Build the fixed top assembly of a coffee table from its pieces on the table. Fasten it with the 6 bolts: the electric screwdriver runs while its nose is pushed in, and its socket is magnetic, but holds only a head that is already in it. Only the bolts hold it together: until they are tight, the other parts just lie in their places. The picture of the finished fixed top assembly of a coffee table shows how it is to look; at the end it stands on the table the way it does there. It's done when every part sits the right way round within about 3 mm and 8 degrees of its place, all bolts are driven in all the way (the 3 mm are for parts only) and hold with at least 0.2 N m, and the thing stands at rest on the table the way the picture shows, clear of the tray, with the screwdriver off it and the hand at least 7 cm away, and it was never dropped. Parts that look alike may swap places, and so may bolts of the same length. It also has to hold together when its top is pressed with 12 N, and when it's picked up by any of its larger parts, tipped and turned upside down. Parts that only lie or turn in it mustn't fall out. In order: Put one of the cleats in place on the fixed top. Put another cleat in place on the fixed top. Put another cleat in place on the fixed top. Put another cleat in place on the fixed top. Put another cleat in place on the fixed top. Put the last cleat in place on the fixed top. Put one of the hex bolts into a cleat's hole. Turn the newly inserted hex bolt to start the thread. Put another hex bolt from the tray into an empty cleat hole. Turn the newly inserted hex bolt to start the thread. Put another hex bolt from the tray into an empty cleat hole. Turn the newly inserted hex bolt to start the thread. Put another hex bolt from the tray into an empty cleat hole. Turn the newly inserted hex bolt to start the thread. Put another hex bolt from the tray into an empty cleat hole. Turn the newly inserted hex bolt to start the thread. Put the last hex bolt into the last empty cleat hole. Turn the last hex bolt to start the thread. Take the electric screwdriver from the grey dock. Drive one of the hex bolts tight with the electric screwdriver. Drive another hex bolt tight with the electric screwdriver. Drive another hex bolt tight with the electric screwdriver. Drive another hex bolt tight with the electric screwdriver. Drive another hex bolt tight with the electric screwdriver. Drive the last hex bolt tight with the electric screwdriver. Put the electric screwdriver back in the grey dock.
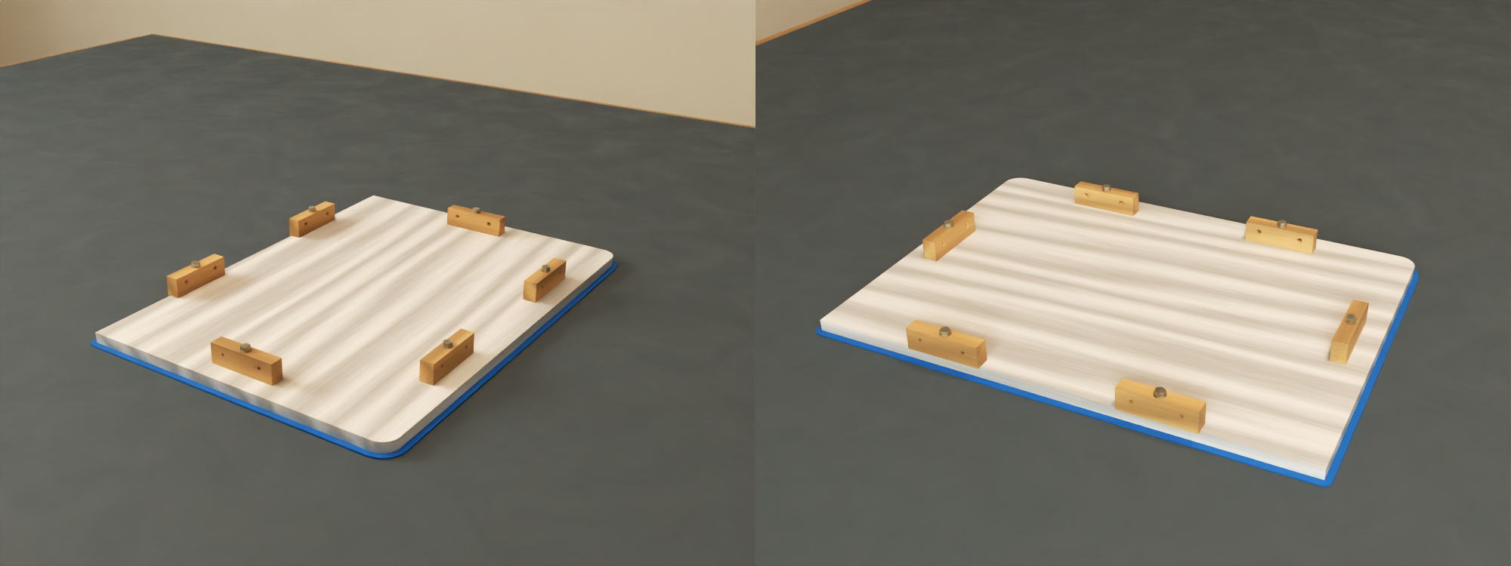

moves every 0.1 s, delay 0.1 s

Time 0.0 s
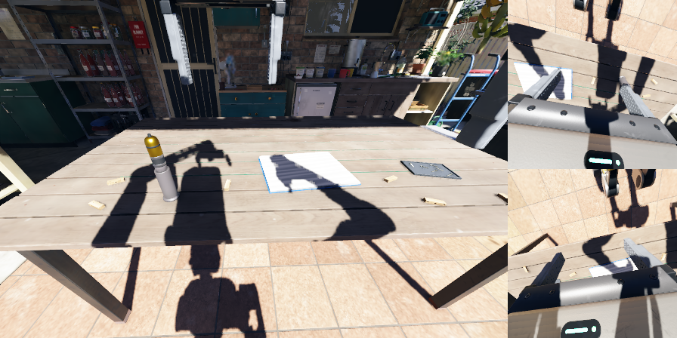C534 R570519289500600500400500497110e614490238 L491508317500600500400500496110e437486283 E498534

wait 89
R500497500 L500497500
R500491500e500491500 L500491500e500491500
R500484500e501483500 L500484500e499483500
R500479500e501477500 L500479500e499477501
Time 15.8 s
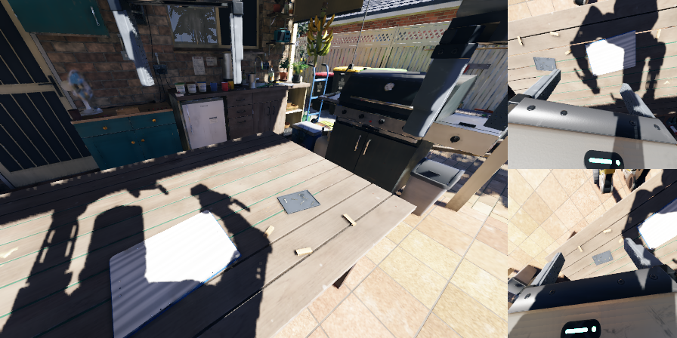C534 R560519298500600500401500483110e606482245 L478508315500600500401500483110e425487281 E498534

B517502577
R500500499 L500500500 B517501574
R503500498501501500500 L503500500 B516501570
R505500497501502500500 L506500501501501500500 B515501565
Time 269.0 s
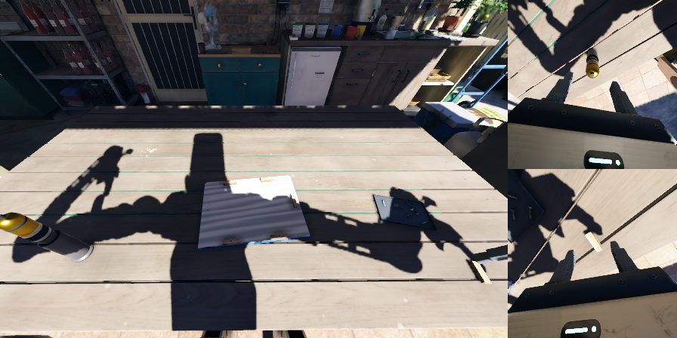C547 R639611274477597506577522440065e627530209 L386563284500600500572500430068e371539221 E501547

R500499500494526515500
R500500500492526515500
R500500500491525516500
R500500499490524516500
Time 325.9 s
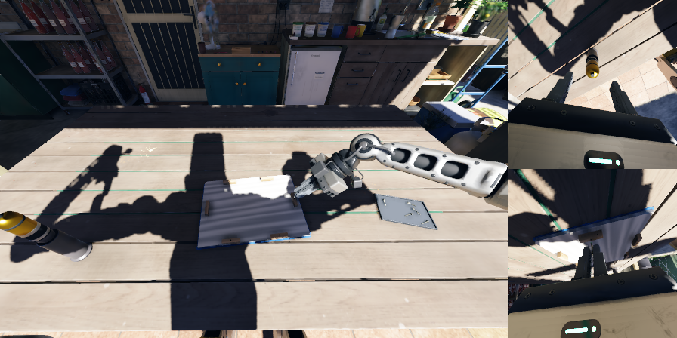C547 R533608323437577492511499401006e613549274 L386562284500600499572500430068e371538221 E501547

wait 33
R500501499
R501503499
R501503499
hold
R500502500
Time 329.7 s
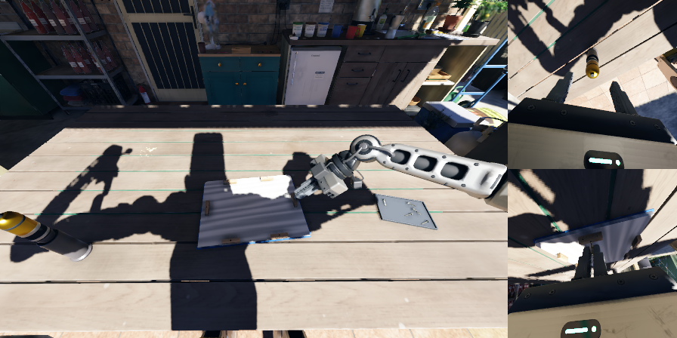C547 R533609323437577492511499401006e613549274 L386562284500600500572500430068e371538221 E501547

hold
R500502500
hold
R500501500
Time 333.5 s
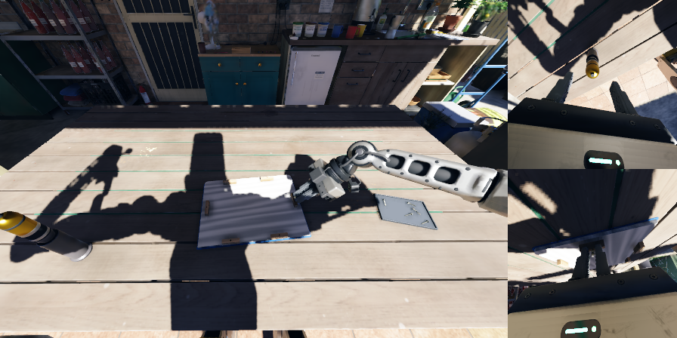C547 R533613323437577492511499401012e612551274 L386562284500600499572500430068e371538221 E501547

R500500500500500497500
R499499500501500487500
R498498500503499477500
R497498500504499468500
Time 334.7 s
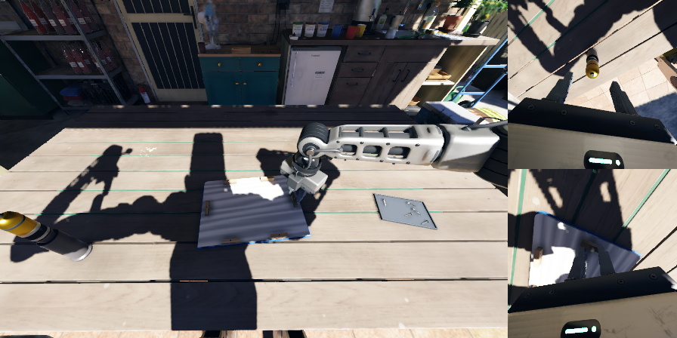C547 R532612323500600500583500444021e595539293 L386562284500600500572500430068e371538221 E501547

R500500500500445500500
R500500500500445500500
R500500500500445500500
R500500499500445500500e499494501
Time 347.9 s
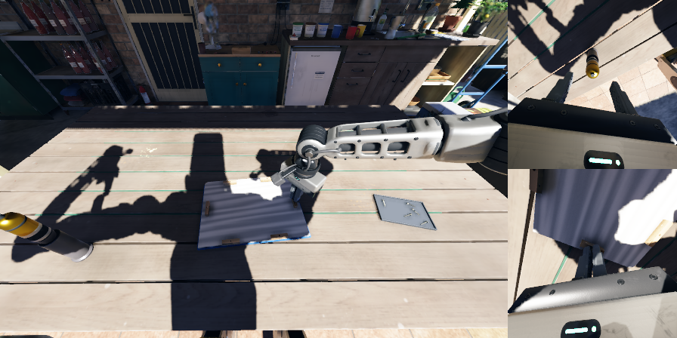C547 R532613323500600500457500590005e594536295 L386563284500600500572500430068e371538221 E501547

R501501499500554500500e502502499
R501501499500554500500
R500501499500554500500
R500501499499555500500
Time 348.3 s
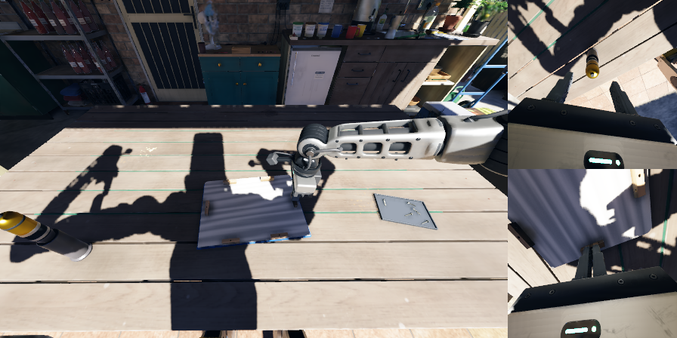C547 R532612323500600501527500596005e595536294 L386562284500600499572500430068e371538221 E501547

R500501500499555500500
R500501500499554500500e499501500
R500501500500554500500
R500501499500554500500
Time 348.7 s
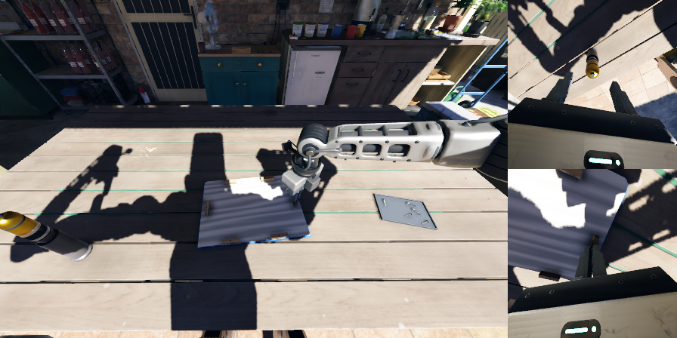C547 R532613323500600500589500545005e595538294 L386563284500600500572500430068e371538221 E501547

R500501499500555500500
R500502500499555500500
R500502500499554500500e500503500
R500501500500554500500
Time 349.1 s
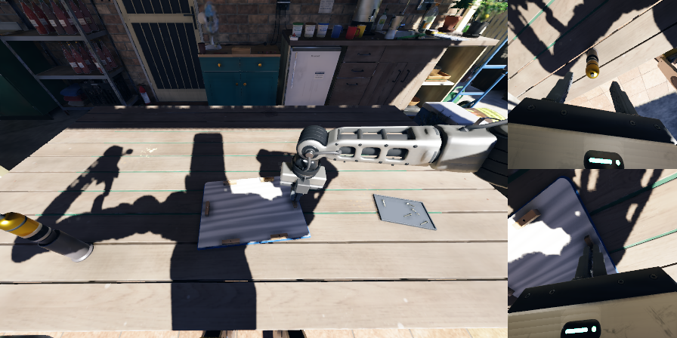C547 R532613323500600500590500456005e595540293 L386563284500600500572500430068e371538221 E501547

R500501500500554500500
R500501500500555500500
R500501500500546500500
R500501500500525500500
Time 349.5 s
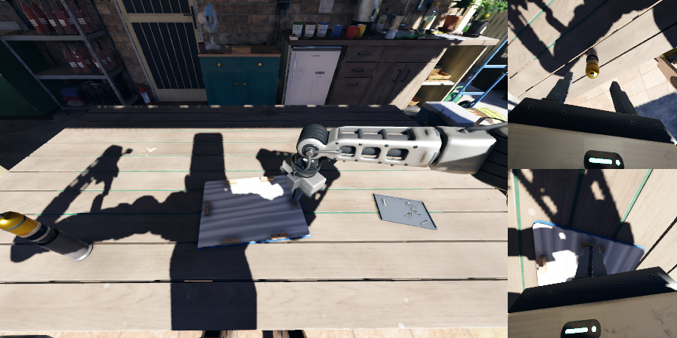C547 R532612323500600500540500408005e595542293 L386562284500600500572500430068e371538221 E501547

hold
hold
hold
hold
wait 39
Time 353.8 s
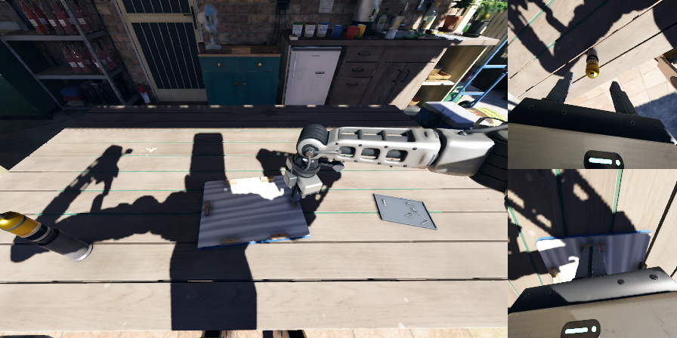C547 R532612323500600500527500404005e595542293 L386562284500600500572500430068e371538221 E501547

R500501500500499500514
R500501500500499500505
hold
hold
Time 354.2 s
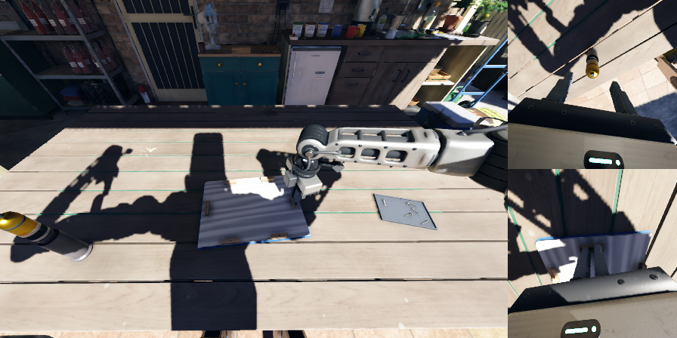C547 R532613323500600500527500404009e595542293 L386562284500600499572500430068e371538221 E501547

R499499500500500500505
hold
hold
hold
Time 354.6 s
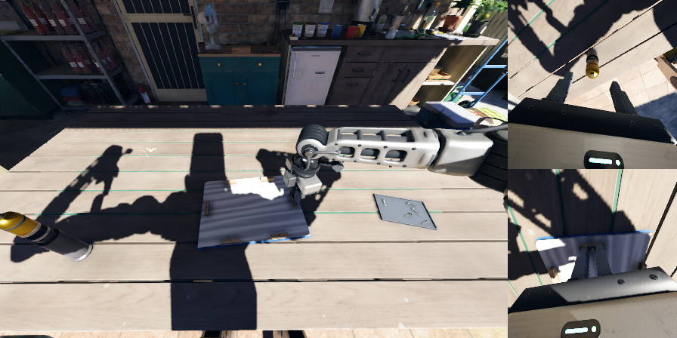C547 R532613323500600500527500404014e595542293 L386562284500600500572500430068e371538221 E501547

R501499500
R501496501
R503493500500501500500
R510490499498504499500
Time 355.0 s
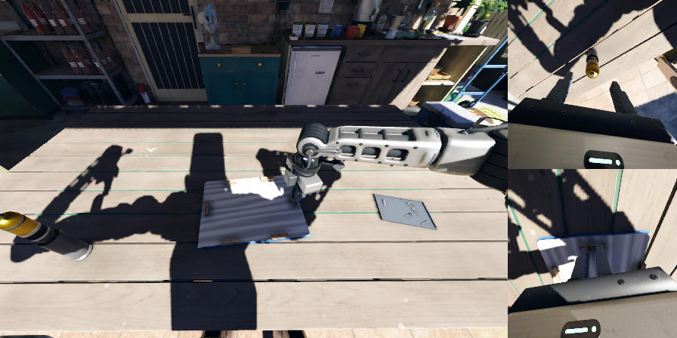C547 R532611323500600500527500404014e596541292 L386562284500600499572500430068e371538221 E501547

R520490499496508498500
R533495498493514495500e513492492
R544499496491518493500
R550501495491520492500
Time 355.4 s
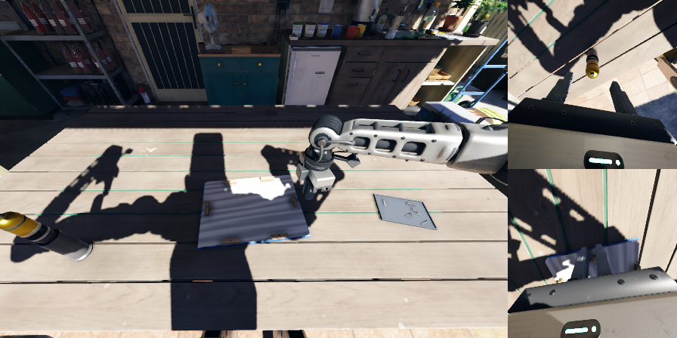C547 R549609322507599488503488401014e601538289 L386563284500600500572500430068e371538221 E501547

R551501495491521491500
R551501495491521490500
R550500496492520489524
R549499496492520488500
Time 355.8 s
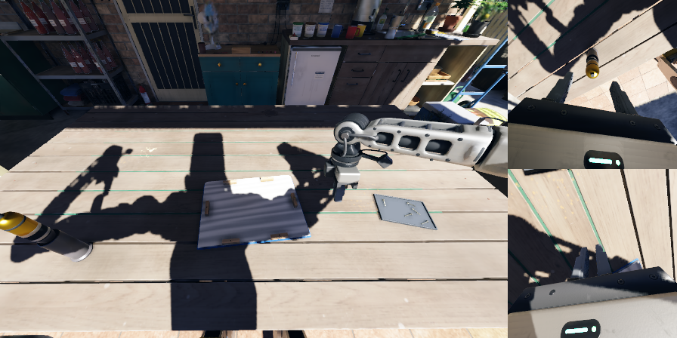C547 R568609320514596474474478406023e608538283 L386563284500600500572500430068e371538221 E501547

R549499496493519487500
R550500496493519486500
R551501496494519486500
R551501496494518485500e501497499
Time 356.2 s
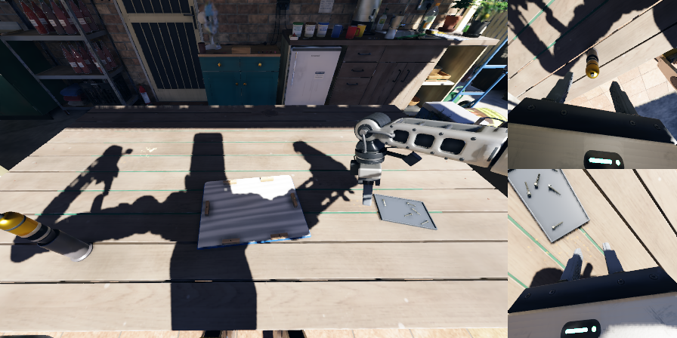C547 R593609318524587457440478423038e610538281 L386563284500600500572500430068e371538221 E501547

R550499496494517484500
R549499496495516483500
R549502495496516483500
R546505496496514484500
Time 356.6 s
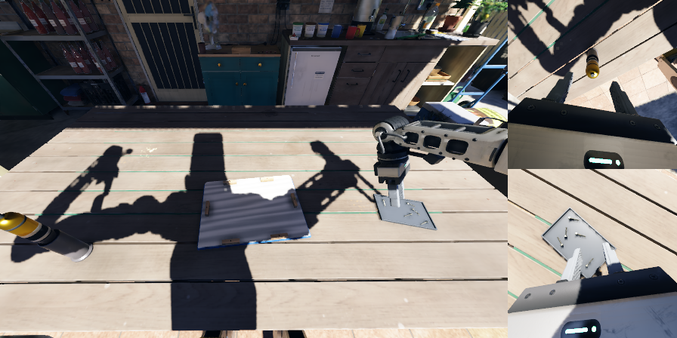C547 R612609317531578445421489440038e609538282 L386563284500600500572500430068e371538221 E501547

R538508497497511486500
R525507498498507490500
R513504500500503495500
R504502500500501498500
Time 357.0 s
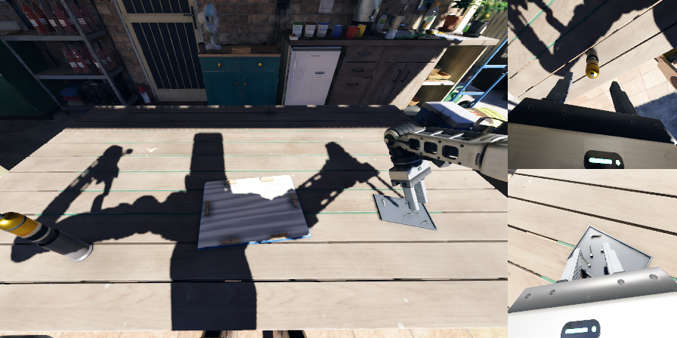C547 R624612316534571439413500451038e606542284 L386563284500600500572500430068e371538221 E501547

R501501500
hold
hold
hold
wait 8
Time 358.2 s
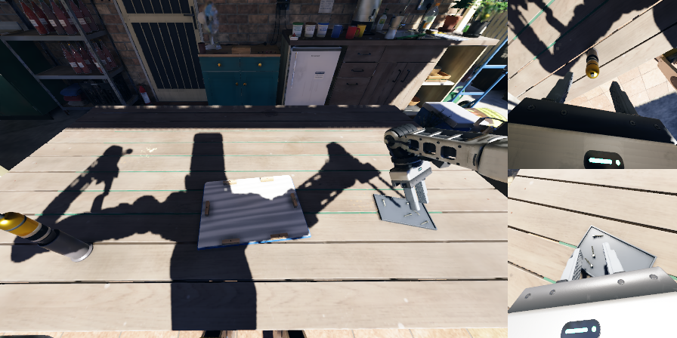C547 R624612316535571438413500451038e606542284 L386563284500600499572500430068e371538221 E501547

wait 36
R500502500500500500473
R501506501
R501509501
R500511500
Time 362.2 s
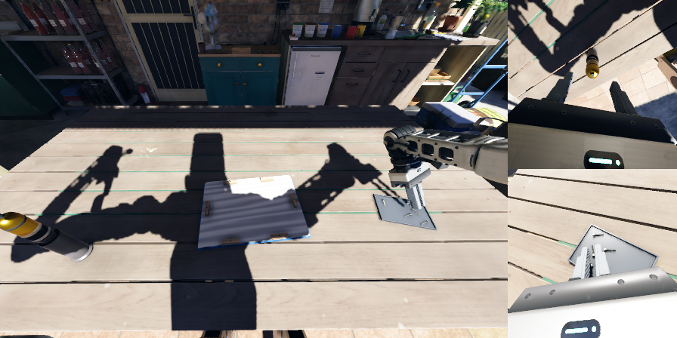C547 R625614316535571438413500451011e605543285 L386563284500600499572500430068e371538221 E501547

R500510500500501500500
R500507500
R500504501
R500503500
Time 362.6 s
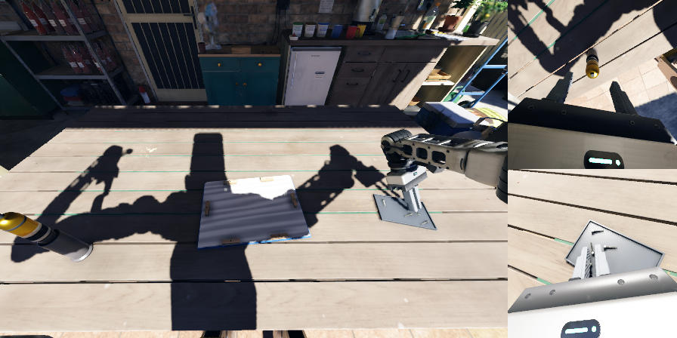C547 R625617316534571438412500452011e603545286 L386563284500600500572500430068e371538221 E501547

hold
hold
R500501499500500500489
hold
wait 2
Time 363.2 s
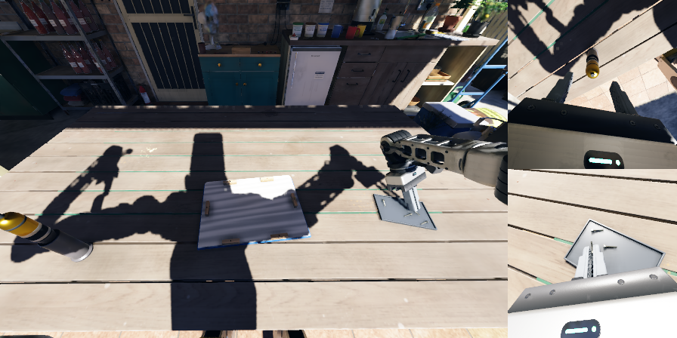C547 R625617316534571438413500452005e603545286 L386563284500600500572500430068e371538221 E501547

hold
hold
hold
hold
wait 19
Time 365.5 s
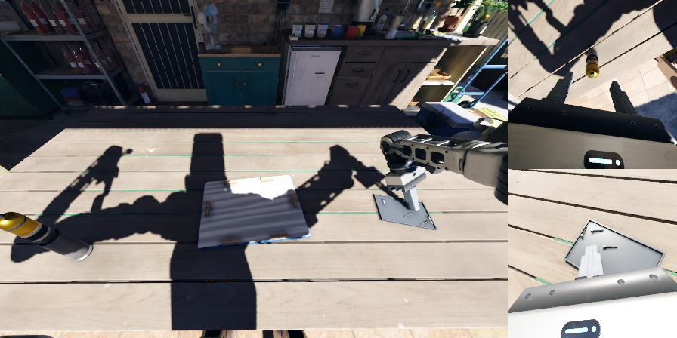C547 R625618316534571438413500452000e603545286 L386563284500600500572500430068e371538221 E501547

hold
hold
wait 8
R499497499500499501500
R500500500500500500500
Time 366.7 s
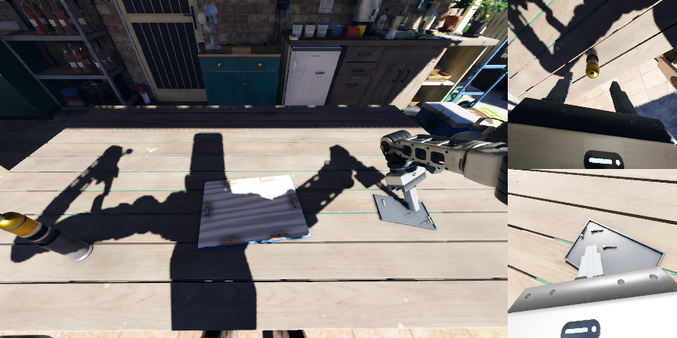C547 R624617316534571438413499451000e604545286 L386563284500600499572500430068e371538221 E501547

hold
hold
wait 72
R500496500
R500491500500499500500
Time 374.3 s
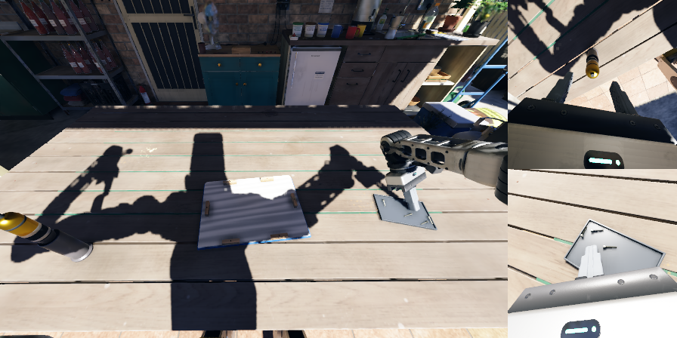C547 R625617316534571438413500452000e603545286 L386563284500600499572500430068e371538221 E501547

R500488502501496500500
R500487503501493501500
R501491504501487501500
R501496506501481501500
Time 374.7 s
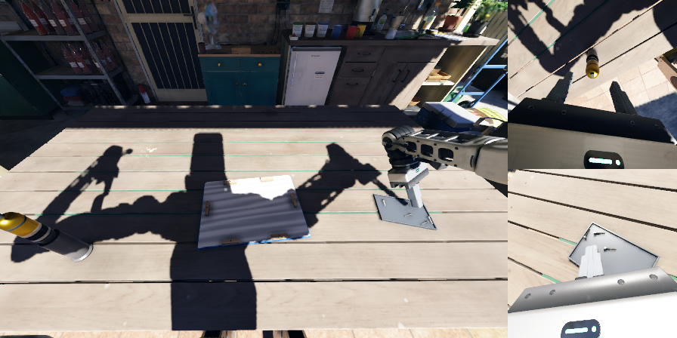C547 R625612317539572442417500444000e607541283 L386563284500600499572500430068e371538221 E501547

R500499507501479501500
R500499508500478500538
R500500507499480499500
R500500505499483499500
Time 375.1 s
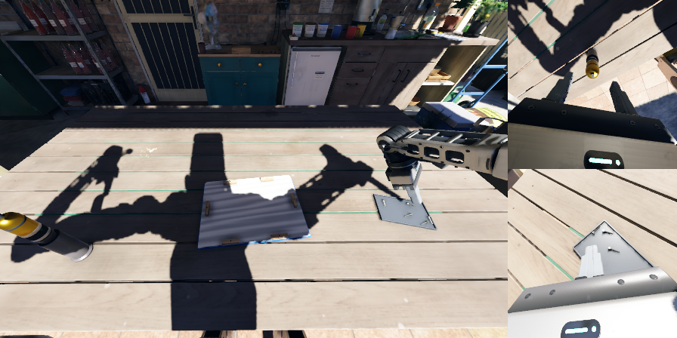C547 R625612320556572459442500419000e610538281 L386563284500600499572500430068e371538221 E501547

R500499503499488499500
R501499501499494499500
hold
hold
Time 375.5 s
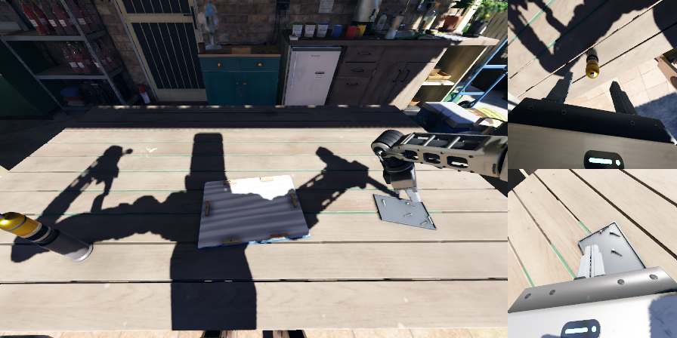C547 R625611321562571465451500413038e611537280 L386563284500600499572500430068e371538221 E501547

hold
hold
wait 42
R500500500500499500500
R500500501499498502500
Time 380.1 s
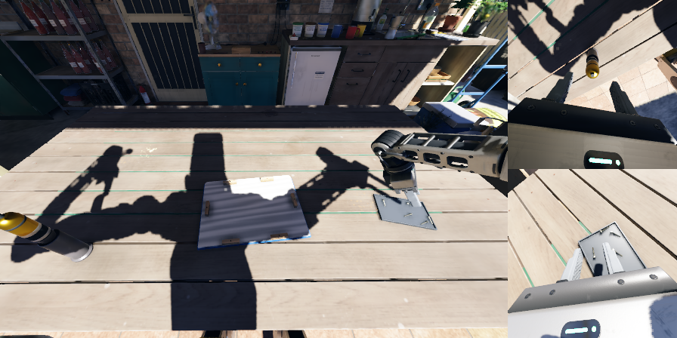C547 R625611321562571466452500412038e611537280 L386563284500600499572500430068e371538221 E501547

R500500500497496504500
R499501499493490510500
R499501498489485515500
R499500498487481518500
